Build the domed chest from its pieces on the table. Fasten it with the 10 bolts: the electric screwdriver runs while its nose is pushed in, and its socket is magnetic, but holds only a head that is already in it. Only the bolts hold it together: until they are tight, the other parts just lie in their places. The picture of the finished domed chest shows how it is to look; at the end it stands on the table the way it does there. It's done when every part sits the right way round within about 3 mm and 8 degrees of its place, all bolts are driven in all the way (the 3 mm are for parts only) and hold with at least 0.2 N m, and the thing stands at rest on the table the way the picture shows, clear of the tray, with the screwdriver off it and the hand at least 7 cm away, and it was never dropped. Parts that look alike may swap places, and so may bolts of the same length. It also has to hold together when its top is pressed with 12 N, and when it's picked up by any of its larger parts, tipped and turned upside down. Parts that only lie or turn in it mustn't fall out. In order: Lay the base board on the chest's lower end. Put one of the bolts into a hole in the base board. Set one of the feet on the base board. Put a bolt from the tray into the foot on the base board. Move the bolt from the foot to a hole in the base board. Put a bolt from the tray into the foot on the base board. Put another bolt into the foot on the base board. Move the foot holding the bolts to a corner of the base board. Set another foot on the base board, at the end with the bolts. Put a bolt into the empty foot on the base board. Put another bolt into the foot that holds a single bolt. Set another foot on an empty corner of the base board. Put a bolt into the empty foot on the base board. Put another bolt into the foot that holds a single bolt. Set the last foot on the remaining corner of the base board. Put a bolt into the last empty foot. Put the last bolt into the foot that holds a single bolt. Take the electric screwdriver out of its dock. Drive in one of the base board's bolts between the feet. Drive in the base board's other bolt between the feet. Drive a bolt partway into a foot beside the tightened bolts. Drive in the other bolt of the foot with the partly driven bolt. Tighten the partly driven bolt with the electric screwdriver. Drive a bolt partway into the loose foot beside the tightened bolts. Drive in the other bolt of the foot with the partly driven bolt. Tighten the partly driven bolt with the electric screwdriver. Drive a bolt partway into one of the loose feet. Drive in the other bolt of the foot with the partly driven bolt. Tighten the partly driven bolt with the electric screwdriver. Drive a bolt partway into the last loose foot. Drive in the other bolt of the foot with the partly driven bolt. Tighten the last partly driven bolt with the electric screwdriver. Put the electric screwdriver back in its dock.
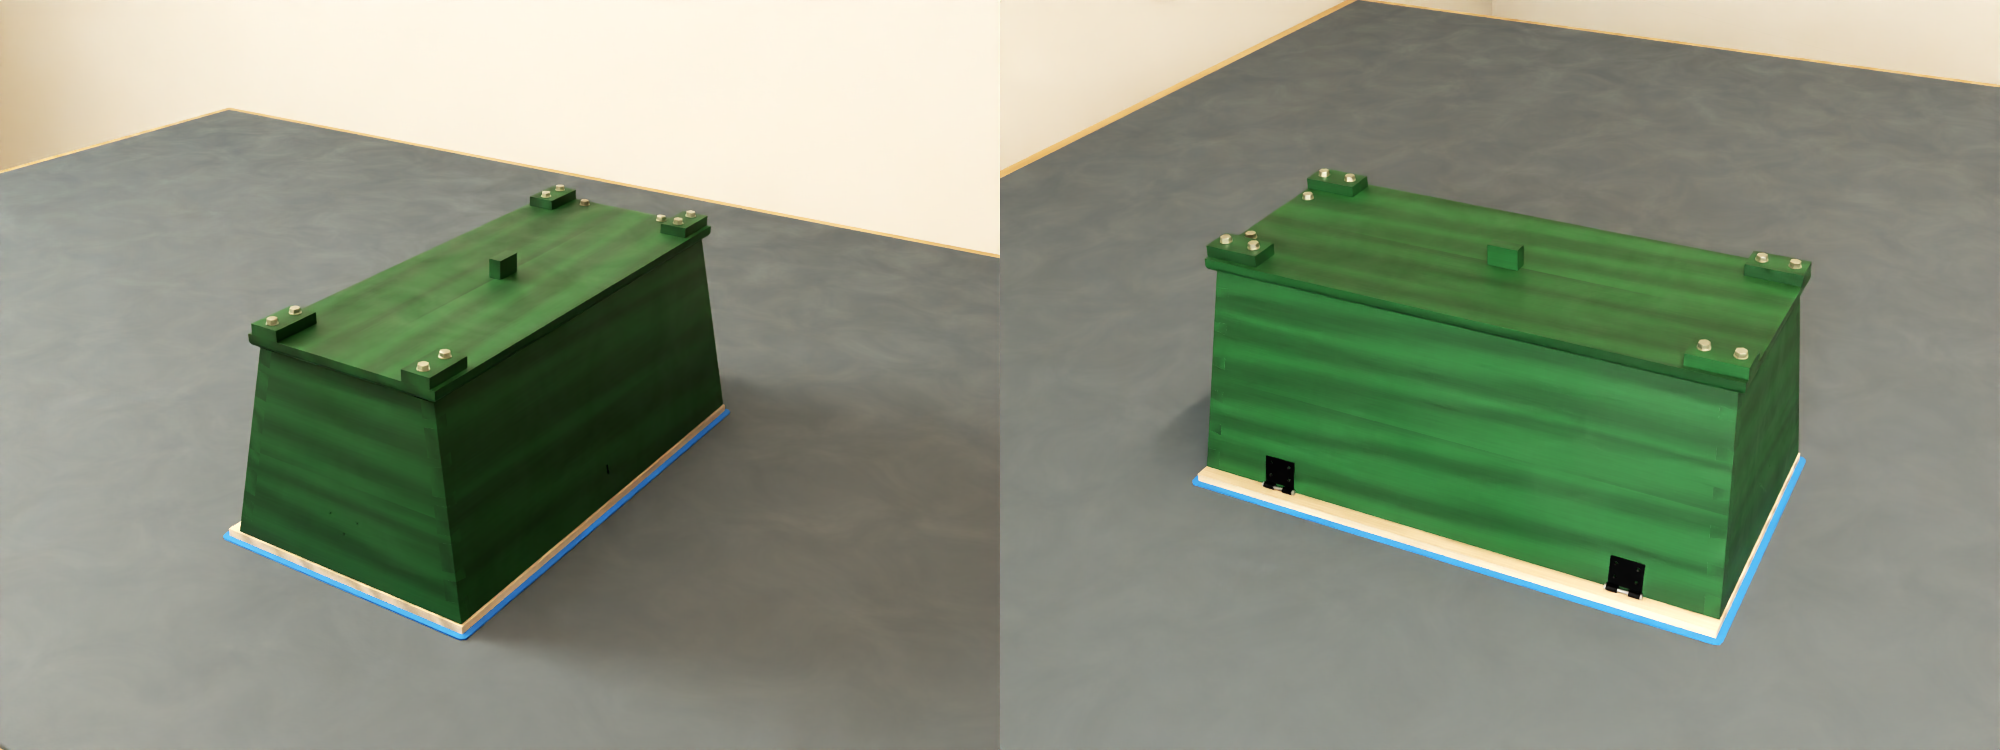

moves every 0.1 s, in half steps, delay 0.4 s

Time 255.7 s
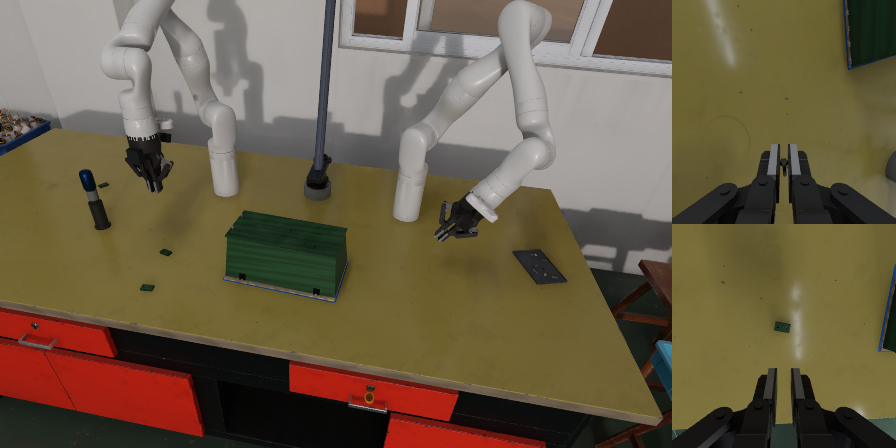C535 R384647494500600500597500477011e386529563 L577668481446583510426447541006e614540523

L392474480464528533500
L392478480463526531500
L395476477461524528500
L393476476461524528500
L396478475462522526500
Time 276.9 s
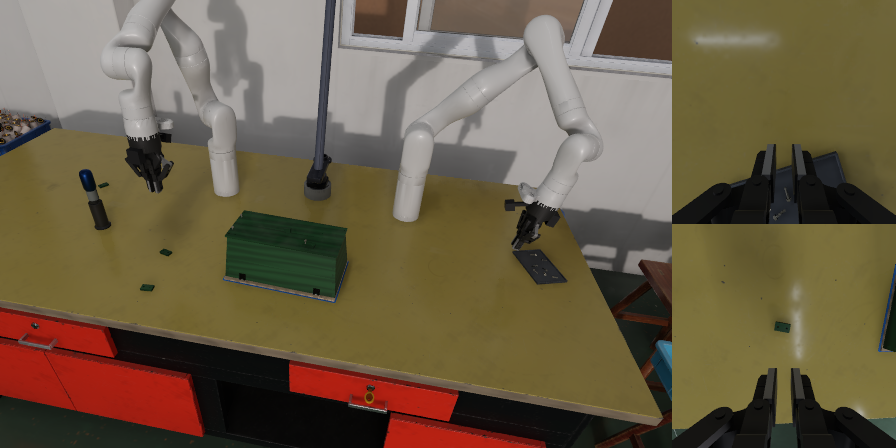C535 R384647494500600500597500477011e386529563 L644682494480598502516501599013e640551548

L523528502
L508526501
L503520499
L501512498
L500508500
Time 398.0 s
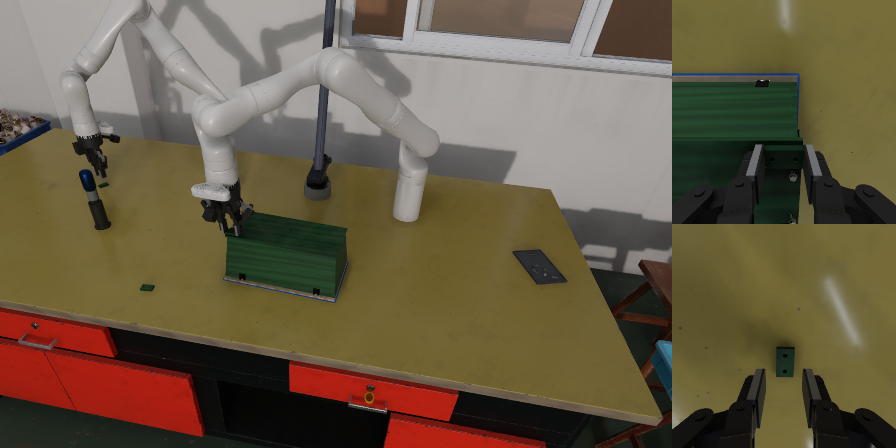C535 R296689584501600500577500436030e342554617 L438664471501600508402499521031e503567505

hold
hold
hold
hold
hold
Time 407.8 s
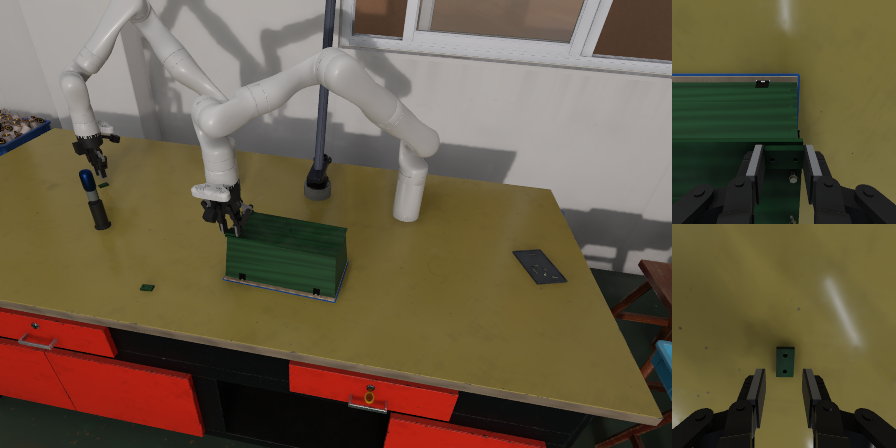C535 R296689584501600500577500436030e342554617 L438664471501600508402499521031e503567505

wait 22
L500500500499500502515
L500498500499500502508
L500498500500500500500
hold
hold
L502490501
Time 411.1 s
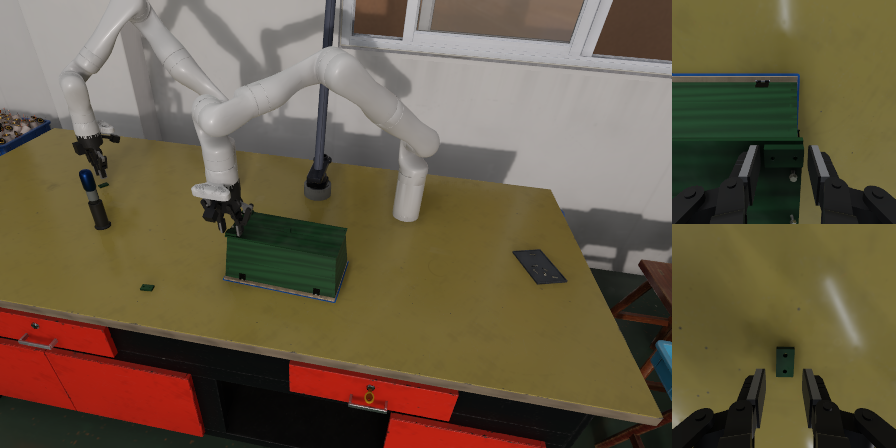C535 R296689584501600500577500436030e342554617 L439664471501600508402499521039e503566505

L611486517500478500500
L614488516499478497500
L612488515499480497500
L611492512499480497500
L611494512499478497500
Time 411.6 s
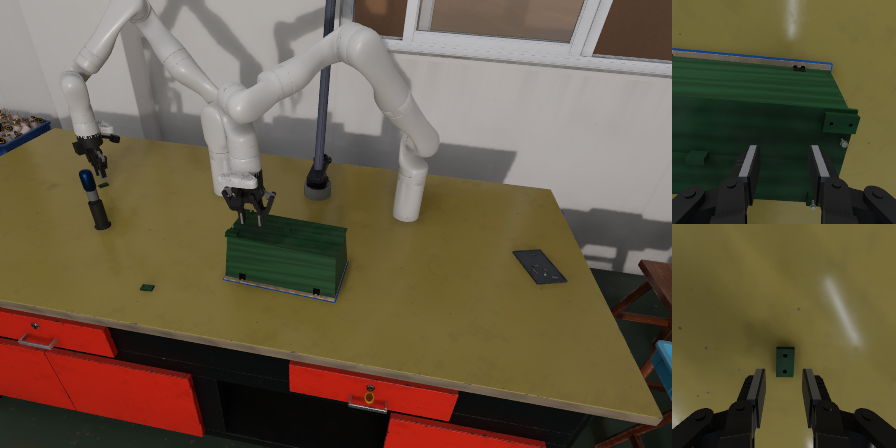C535 R296689584501600500577499436030e342554617 L458656474500600507400500508039e521548512

L609498516499478497500
L610500514498480499500
L612500515498480499500
L612500515499478497500
L610502514499478497500
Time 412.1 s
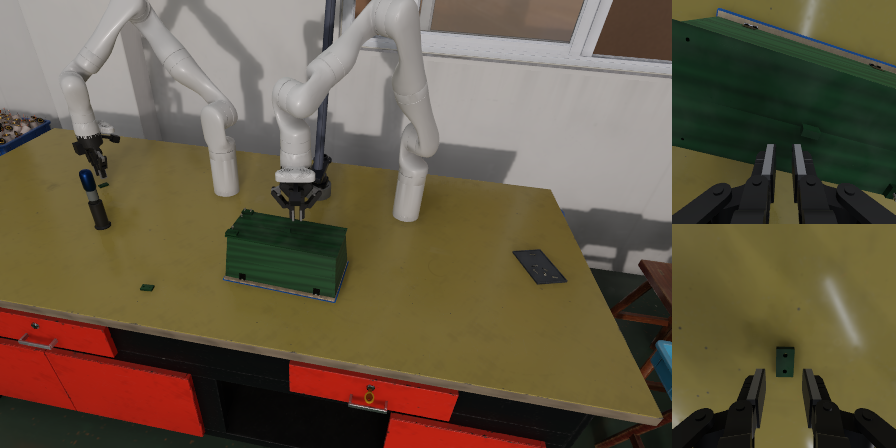C535 R296689584501600500577499436030e342554617 L484654478500600506400501491013e536537519

L608508515501480498500
L606512513498480499500
L606518513499478497500
L608522514499478497500
L609526516499480497500
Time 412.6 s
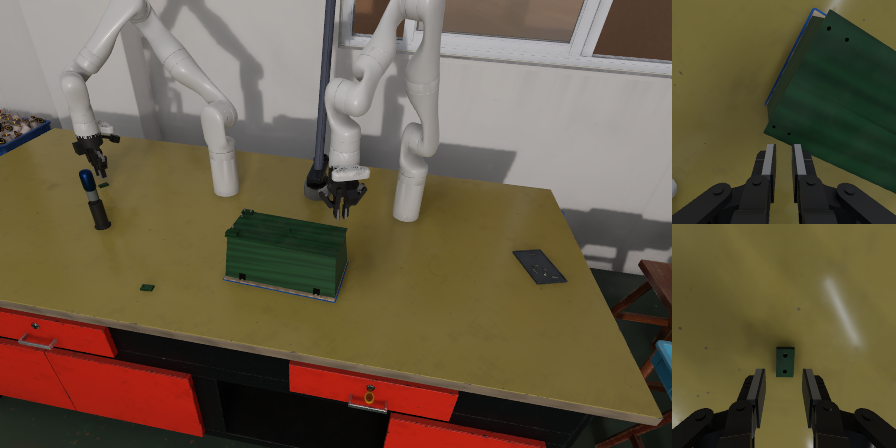C535 R296689584501600500577499436030e342554617 L517655482500600504405502470013e555528532

L609524516498480499500
L609526516498480499500
L610526514498478499500
L608526515499478497500
L606524515499480497500
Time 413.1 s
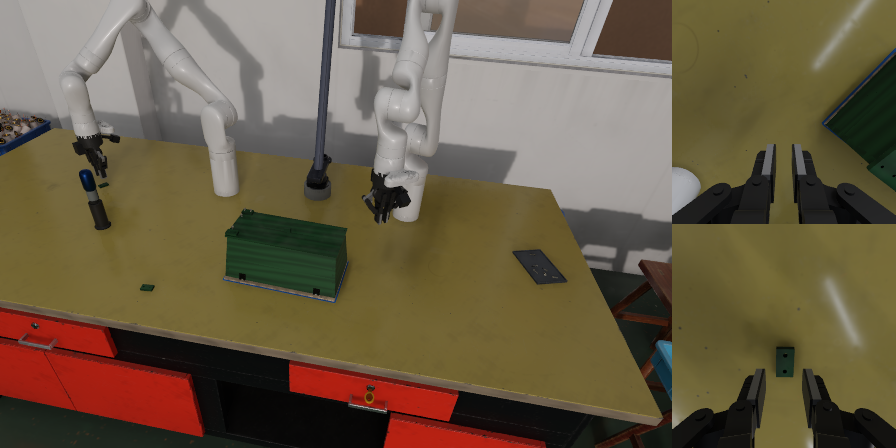C535 R296689584501600500577499436030e342554617 L542660485501600503411502454013e562526537

L607524517498480499500
L607524517498480499500
L609524516499478497500
L609524516499478497500
L610524514499480497500
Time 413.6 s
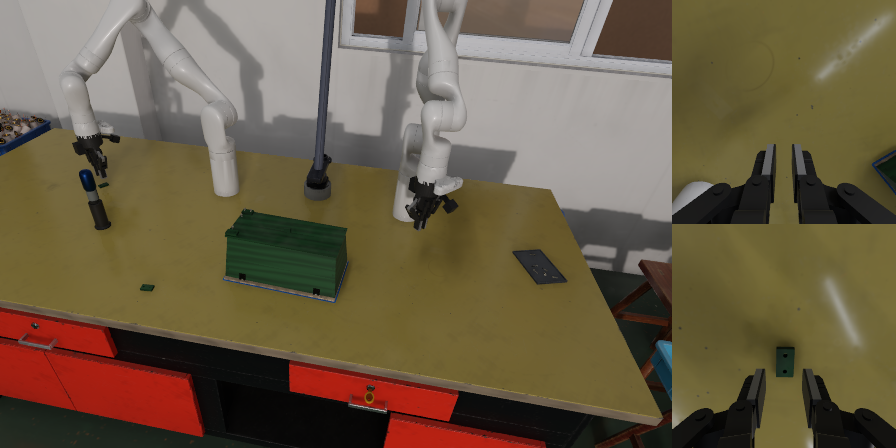C535 R296689584501600500577499436030e342554617 L571667489500600502421502438013e567526539

L609522512498480499500
L612522511498478499500
L611524512498478499500
L610526514499480497500
L610526514499480497500
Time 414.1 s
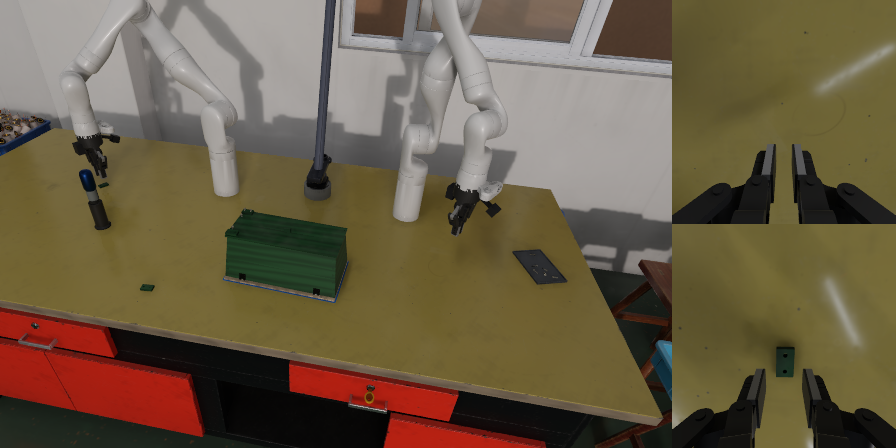C535 R296689584501600500577499436030e342554617 L599673494500600501434501425013e574527531

L608526515498480499500
L606526515498478499500
L606526515498478499500
L606528515498480499500
L603526516498480499500
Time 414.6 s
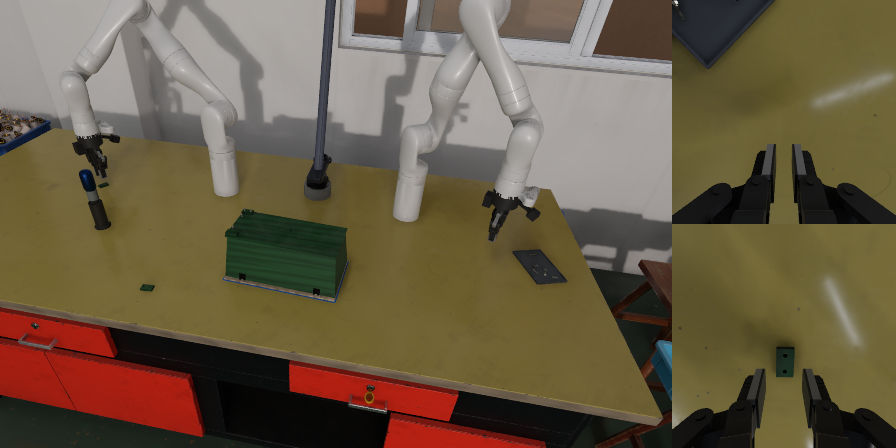C535 R296689584501600500577499436030e342554617 L628679498501600501450501414013e589533519

L598522514498480499500
L579522511498484499500
L551528507500490500500
L523528500
L510524497
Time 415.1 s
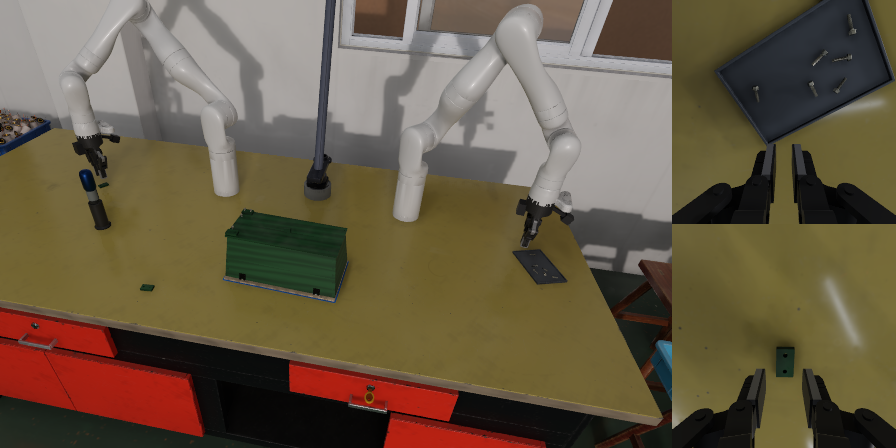C535 R296689584501600500577499436030e342554617 L658687502500600499469500405013e613544512

L503518499499500497500
L498512499
L498506499
hold
hold
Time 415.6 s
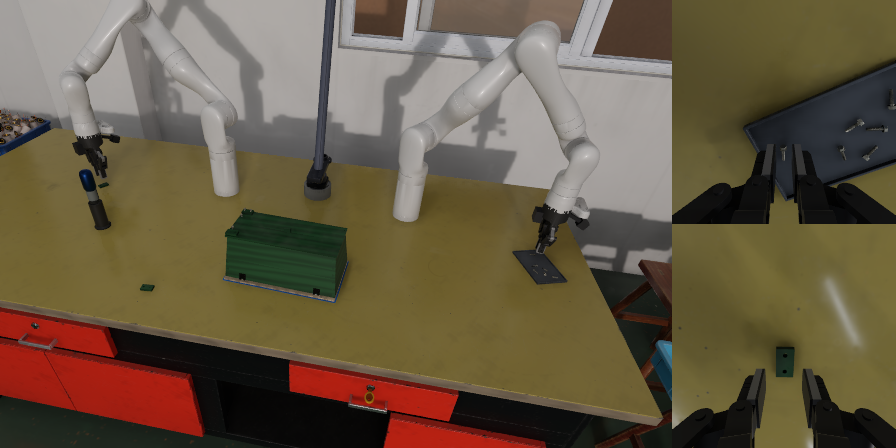C535 R296689584501600500577499436030e342554617 L668693503500600500475500403013e620549510

hold
hold
hold
hold
hold
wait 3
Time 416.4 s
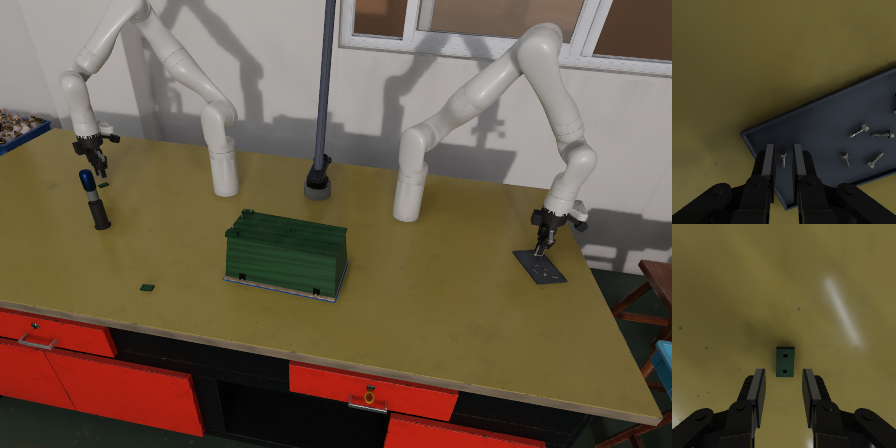C535 R296689584501600500577500436030e342554617 L668695503501600499475499403013e621550510

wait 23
L499504502500496500500
L497508501
L497510501
L500510500
L502510501
L500510500
hold
L500504500
hold
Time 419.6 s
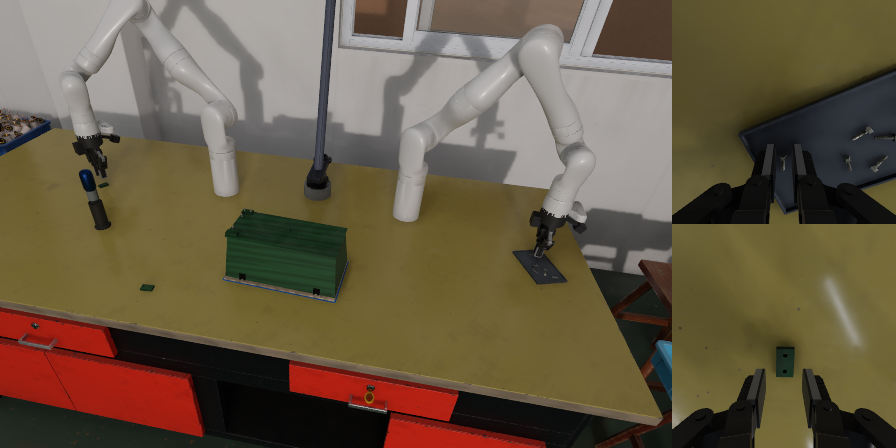C535 R296689584501600500577500436030e342554617 L668696504501600499476499403013e622550509

L500500500500500500487
hold
hold
hold
hold
hold
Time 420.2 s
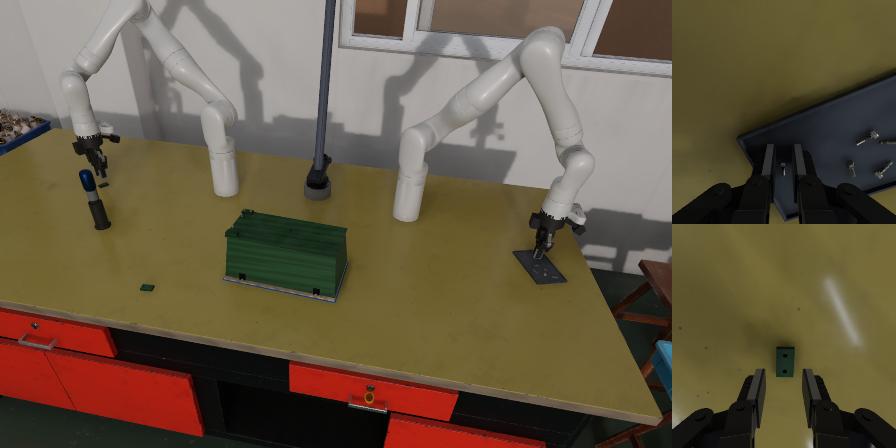C535 R296689584501600500577500436030e342554617 L668698504501600499476499403013e623551509

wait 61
L498488499
L496470500500502500500
L472458496503510499500
L436462493507522498500
L408468488510532497500
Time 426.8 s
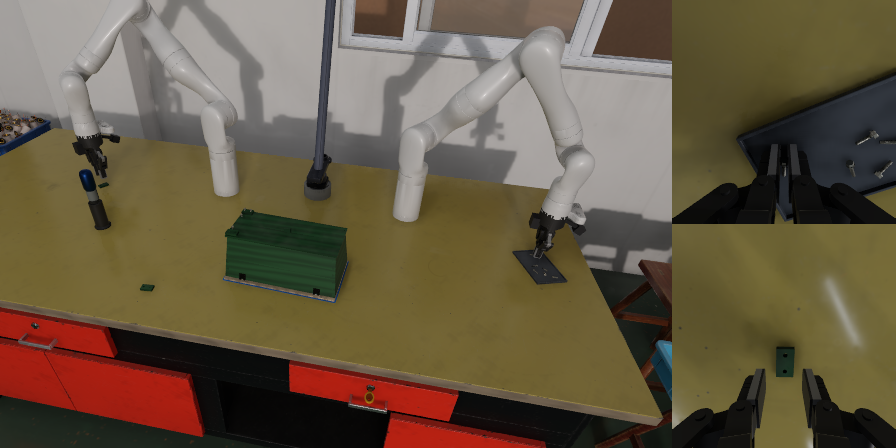C535 R296689584501600500577500436030e342554617 L667697504501600499476499403006e622551509

L400472487512536496500
L394472485511538500500
L392472485511540504500
L392472486510542506500
L389474488511544511500
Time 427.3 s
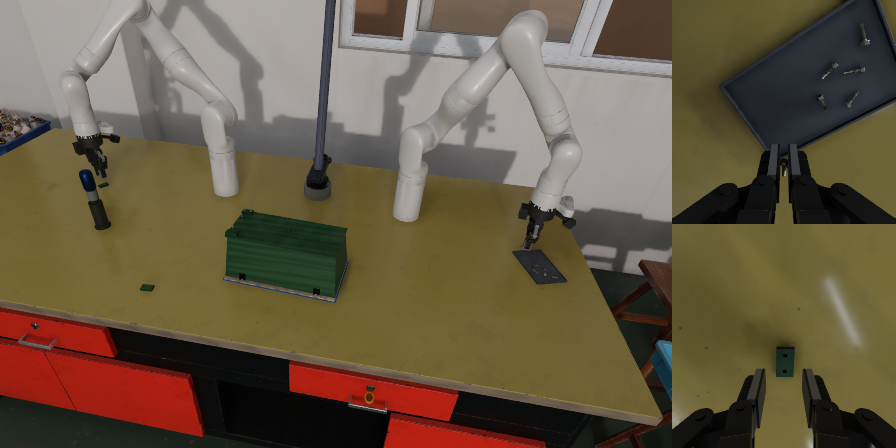C535 R296689584501600500577500436030e342554617 L654688502503600503460504408006e610543510

L389474488508544514500
L390474486509544516500
L392474486508546518500
L391474488507548522500
L391474488503548525500
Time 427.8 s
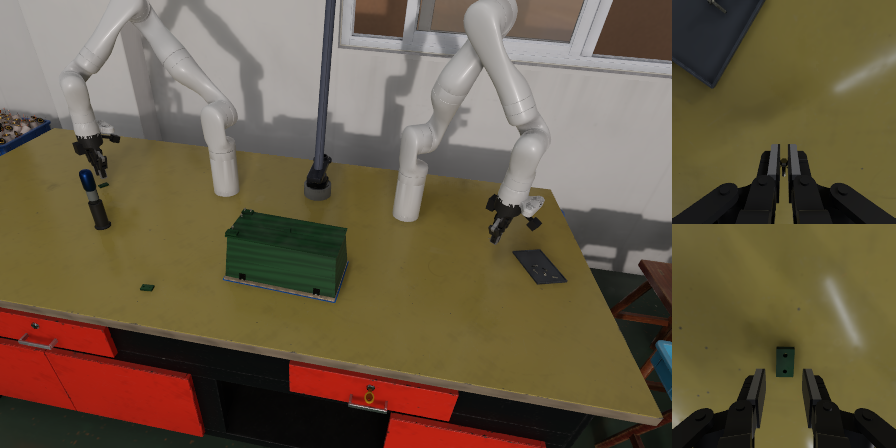C535 R296689584501600500577500436030e342554617 L622681497500599511426508433006e587534514

L392474486502548529500
L392472486499548530500
L388472489499548532500
L388470489496548533500
L390470486495548536500
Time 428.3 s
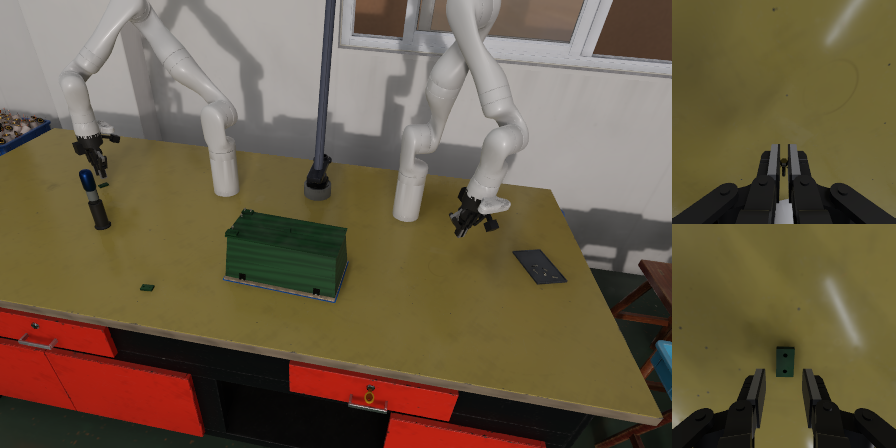C535 R296689584501600500577500436030e342554617 L596674494490598518406496466006e580531519

L391470484494548538500
L392472485491548540500
L393472483489546541500
L393470478485546544500
L389470481485546544500
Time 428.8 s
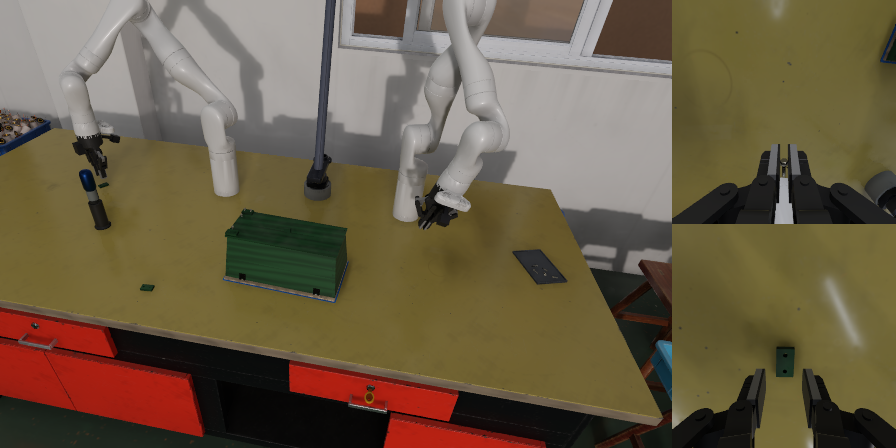C535 R296689584501600500577500436030e342554617 L567667491473593523405470510006e578530522

L387472482484544543500
L387476482481542544500
L387482482481540544500
L388484481479538543500
L387486482477538545500
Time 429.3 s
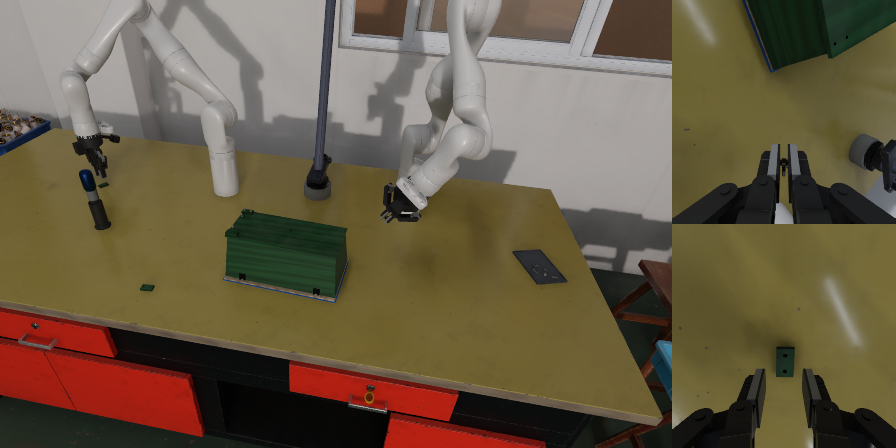C535 R296689584501600500577500436030e342554617 L538659488454583530434445551006e580532517

L388486479477536545500
L388490479477534543500
L389492477476532540500e493548429
L390492479476532540500
L391494478477530538500
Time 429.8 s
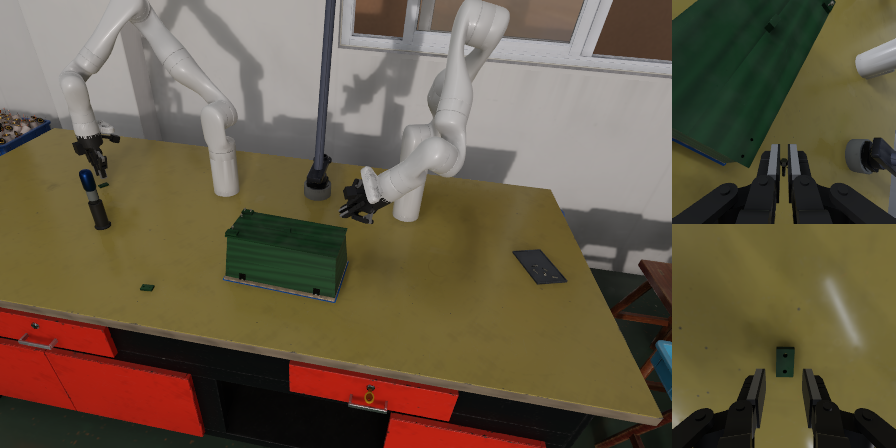C535 R296689584501600500577500436030e342554617 L506653484436568537486442580006e582540501

L388498479478528536500
L388500479478526535500
L388498479478526535500
L389500477479524533500
L388502479480524529500
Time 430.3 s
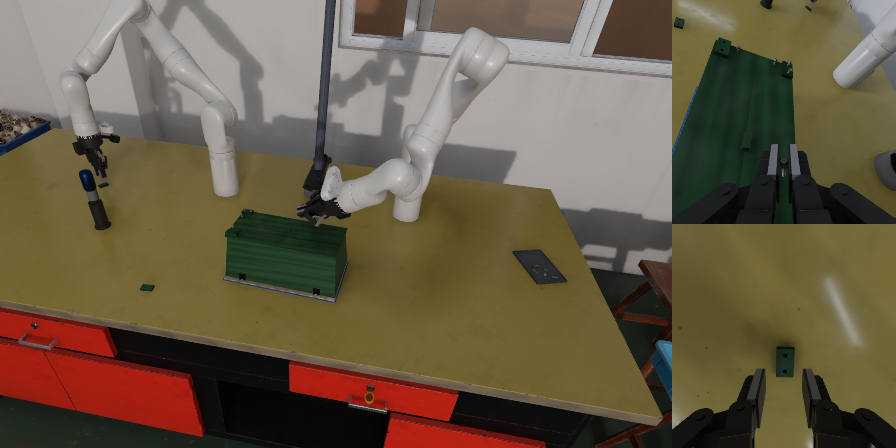C535 R296689584501600500577500436030e342554617 L480651480429555544524460588006e579551486

L392504480484522526500
L400504481487522523500
L421508487489516517500
L447514493494510510500
L471518497496504505500
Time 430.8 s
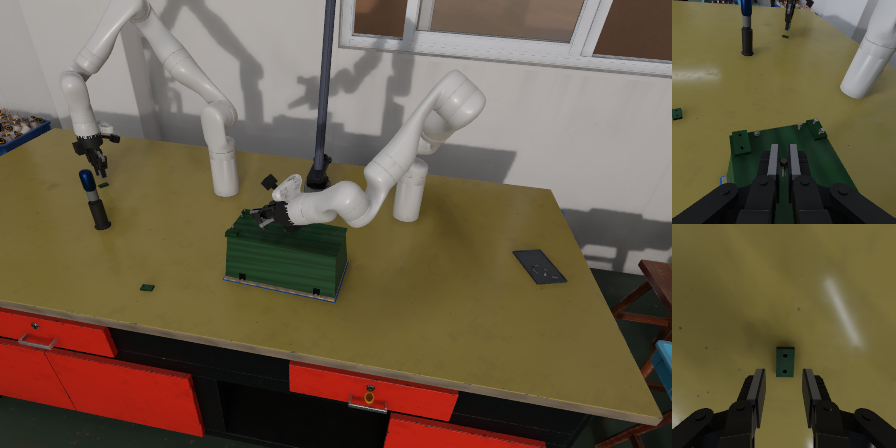C535 R296689584501600500577500436030e342554617 L449651475427543554555489583006e563573467

L485518499499500504500
L493512502
L498510499
hold
hold
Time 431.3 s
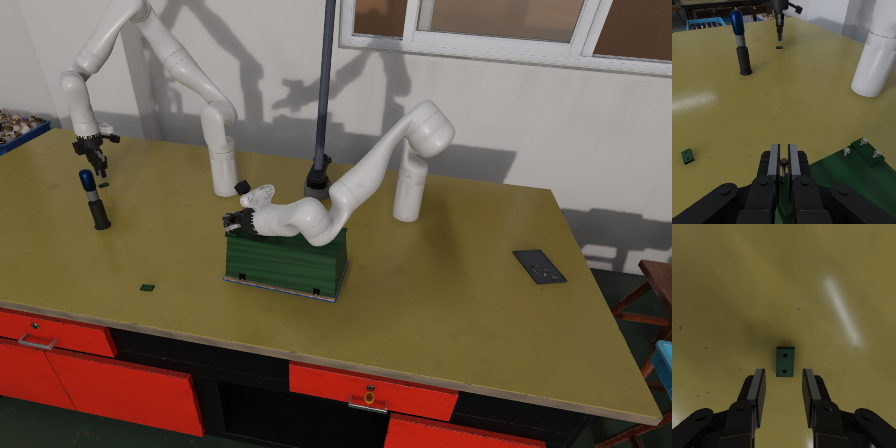C535 R296689584501600500577500436030e342554617 L436654474429539559563499578006e553584463

hold
hold
hold
hold
hold
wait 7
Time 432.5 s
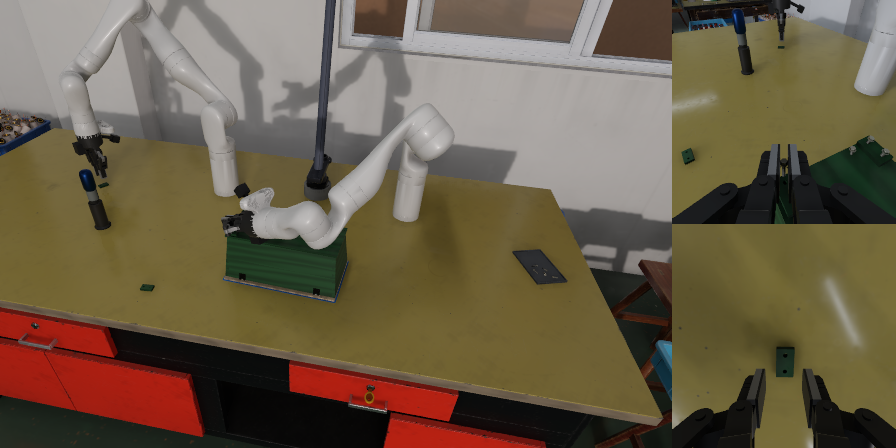C535 R296689584501600500577500436030e342554617 L436655474428539558563499578006e552585462

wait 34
L502502501503500497500
L506508496514498490500
L507512494520496486500
L505512493514498490500
L501508498e487504499
L498508499
L500508500
L500506500
L500506500
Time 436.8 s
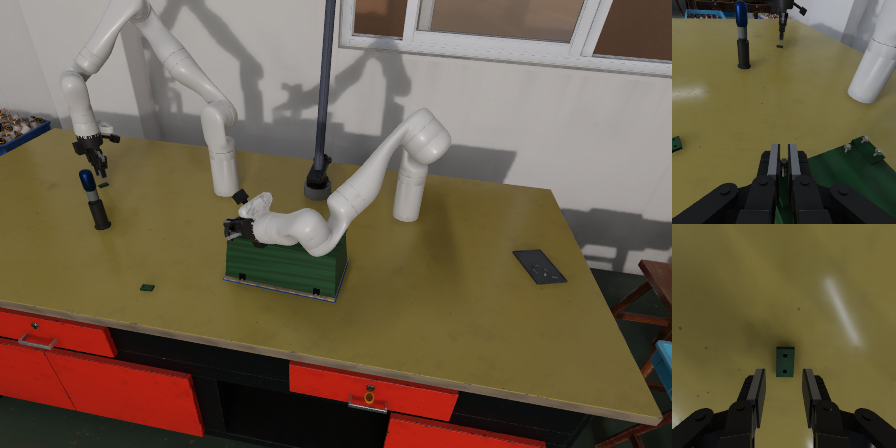C535 R296689584501600500577500436030e342554617 L437657473430538561561487578006e551588461

hold
hold
hold
hold
hold
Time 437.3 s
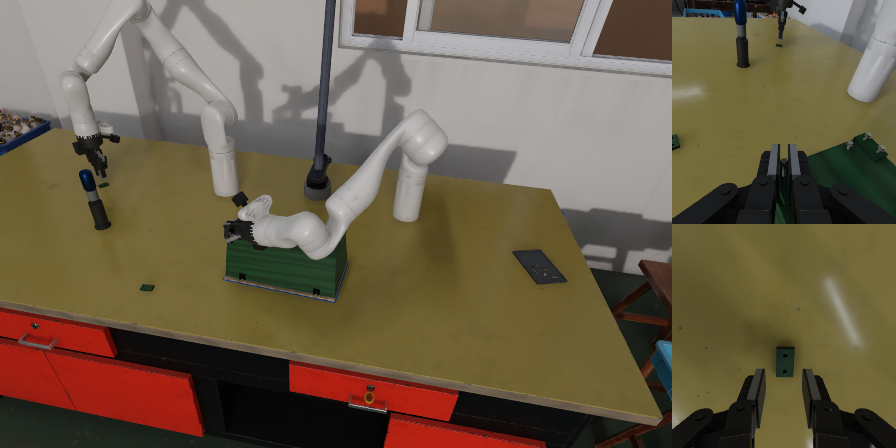C535 R296689584501600500577500436030e342554617 L437659473430537561561487578006e549588461

hold
hold
hold
hold
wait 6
L499500502
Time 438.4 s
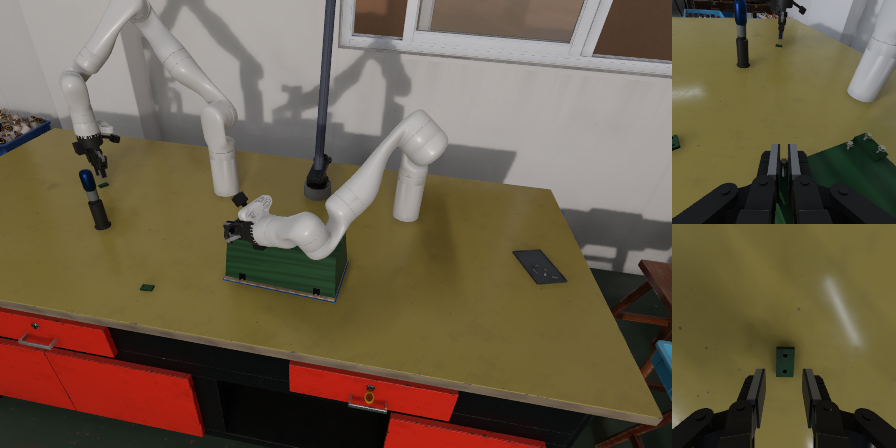C535 R296689584501600500577500436030e342554617 L436659473430537561561487578006e549589461

L499498502
L497498501
L496498500
hold
L499502502
hold
L499502502
L499502502
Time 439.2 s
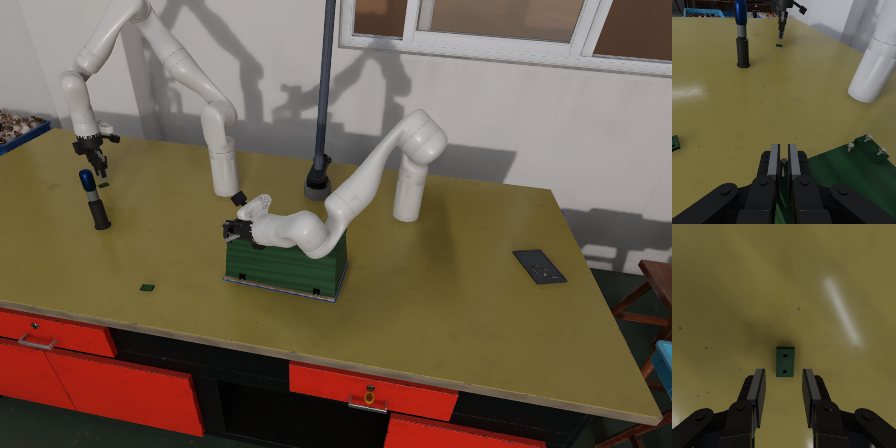C535 R296689584501600500577500436030e342554617 L436658473430538561561487578006e549588461

hold
L497502503
L497504503502500501500
L499504502506500507500
L503504499510500512500
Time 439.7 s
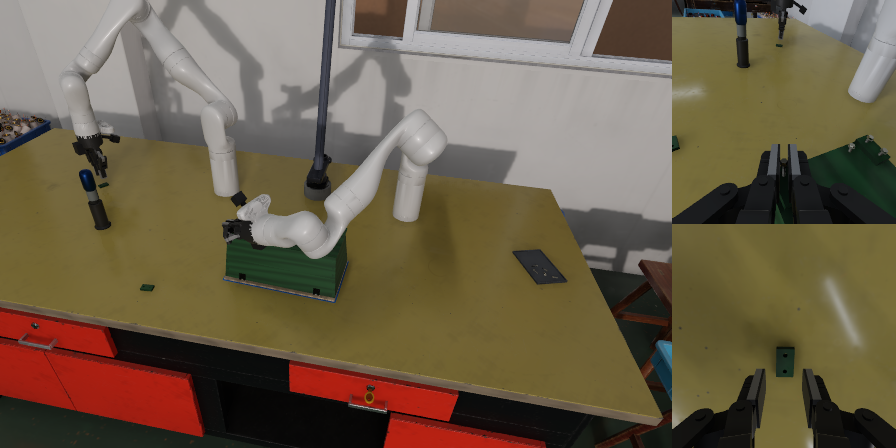C535 R296689584501600500577500436030e342554617 L436659473430538561561487578006e549588461

L505504493512500513500
L502504494512500513500
L502502494510500512500
L504504495507498509500
L503504499506500507500
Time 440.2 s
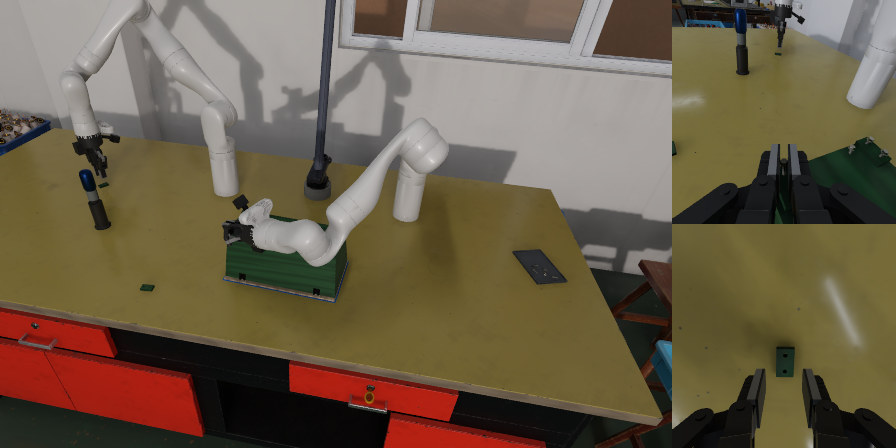C535 R296689584501600500577500436030e342554617 L436659473428531563562486577006e550592459

hold
L500502500501500503500
hold
hold
hold
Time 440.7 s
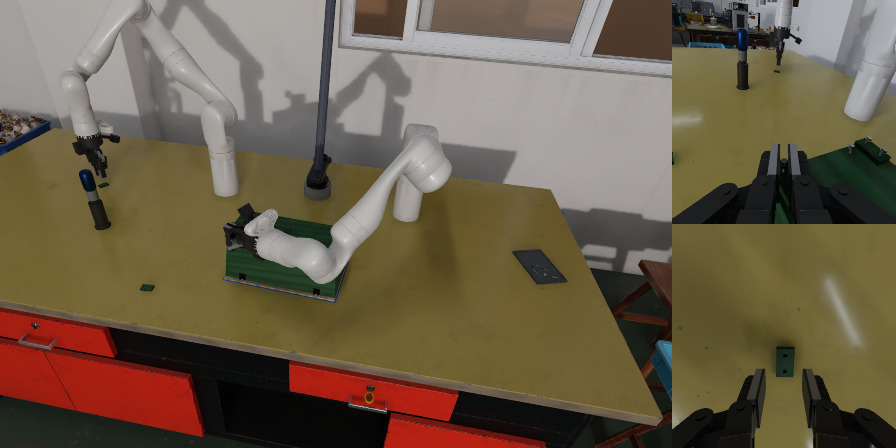C535 R296689584501600500577500436030e342554617 L437660472426520565563486576006e553603456

hold
hold
hold
hold
hold
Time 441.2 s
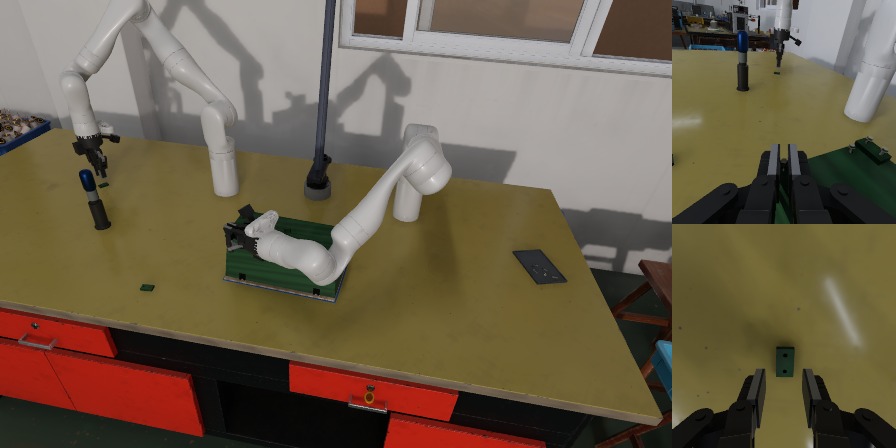C535 R296689584501600500577500436030e342554617 L437660472426519564563486577006e553603455

hold
hold
hold
hold
hold
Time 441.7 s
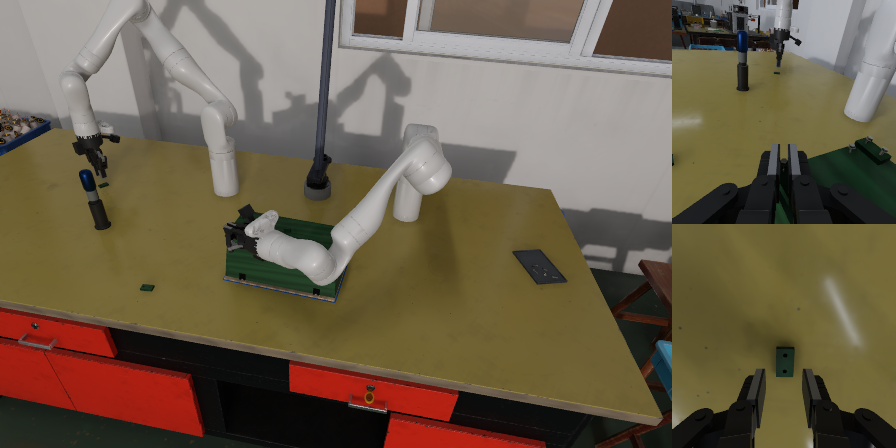C535 R296689584501600500577500436030e342554617 L437660472426519564563486577006e553603455

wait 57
L500500500500500500514
L500500500500500500505
hold
hold
hold
L505486498501500498500
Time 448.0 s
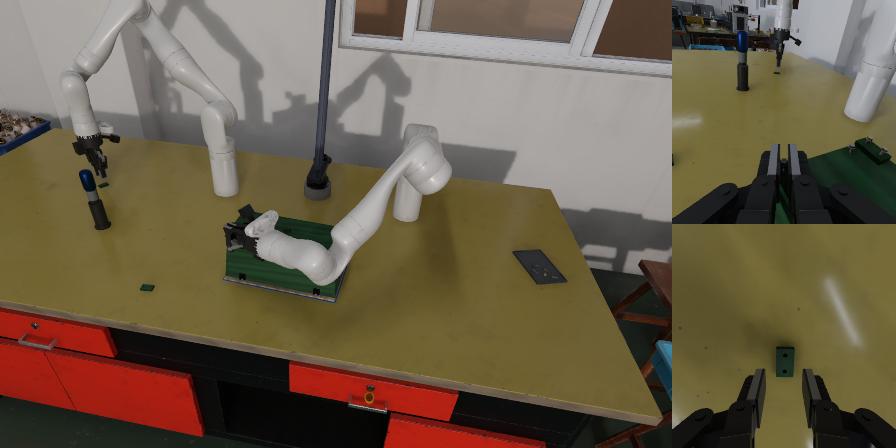C535 R296689584501600500577500436030e342554617 L437660472426519564563486577006e553603455

L515468495
L539456493509494488500
L568458500520488476505
L591460507528482466500
L604464514532482461500
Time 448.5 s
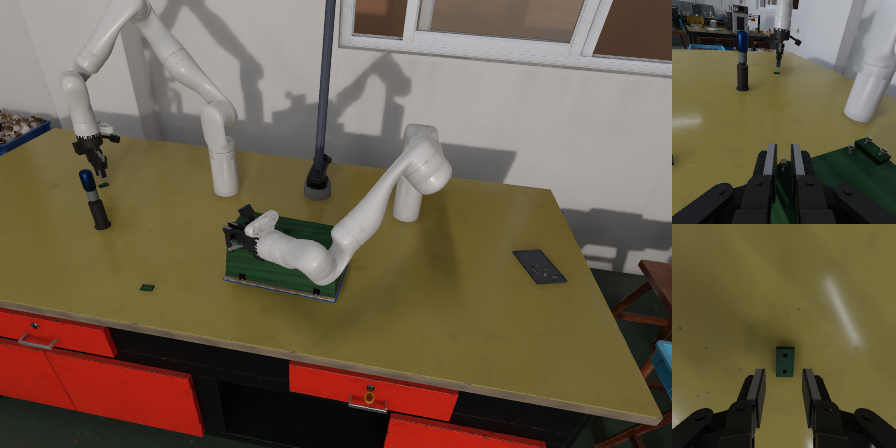C535 R296689584501600500577500436030e342554617 L437660472426520564563486576011e553602456

L610472514535480458497
L611478512535480453500
L610482510533480453500
L609484512534480451500
L613492511534478449500
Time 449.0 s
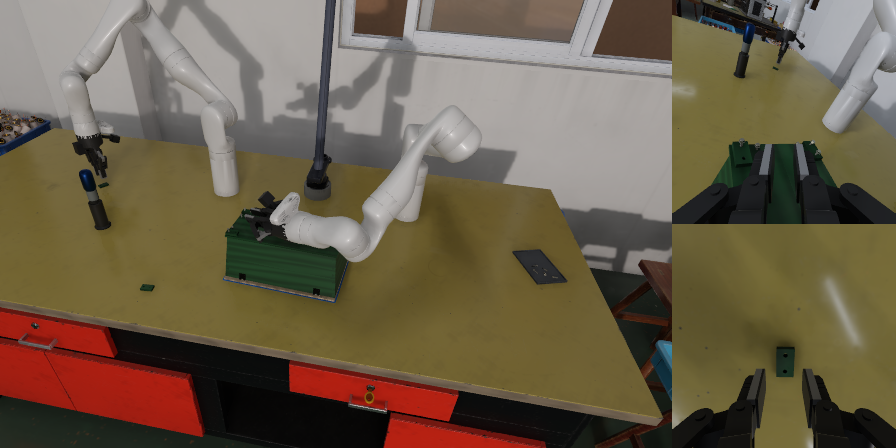C535 R296689584501600500577499436030e342554617 L455649473424525560548459578016e568583462

L615496512533478448500
L617508513531478448500
L616516515529476447500
L616526516527476446500
L612530515523474445500
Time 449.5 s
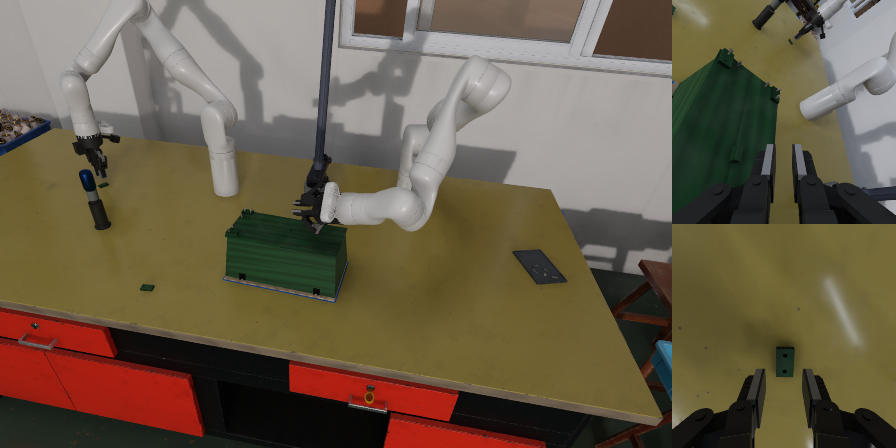C535 R296689584501600500577499436030e342554617 L484646476426539554507424564013e580560477

L608534514523472445500
L609534512521472444500
L612534511519470445500
L610530510515470444500
L612530509513468443500
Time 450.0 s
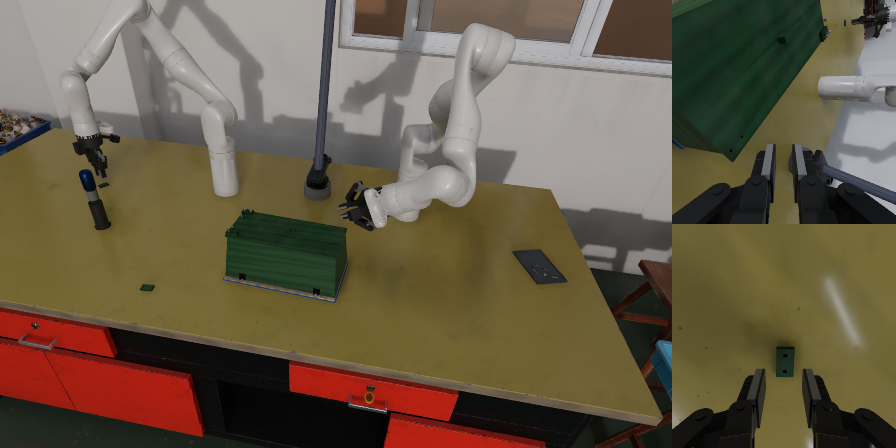C535 R296689584501600500577499436030e342554617 L514651479436558550456419539013e582547491

L612528509513466445500
L614528509510464446500
L612530511507462447500
L612530511505460448500
L615530508502460449500
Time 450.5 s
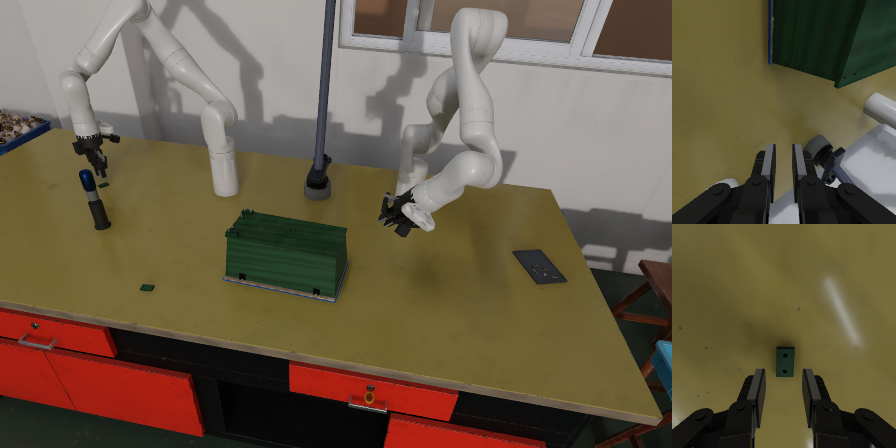C535 R296689584501600500577500436030e342554617 L543659482455577546416446507013e579540500

L616528506500460451500
L613530507496458454500
L611530506493456457500e487498501
L613530507492454459500
L614528503491454462500
